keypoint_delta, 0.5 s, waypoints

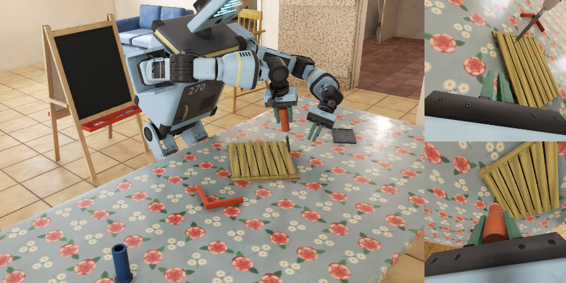R 240 587 1412, 19 95 23, -95 12 28, 34. L 378 728 1546, -49 63 -60, -86 -27 43, 9. Base. Camera 810, -2 43 90, 100 4 0

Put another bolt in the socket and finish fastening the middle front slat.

R460520498425518457490505438 L560488557545552530536558570
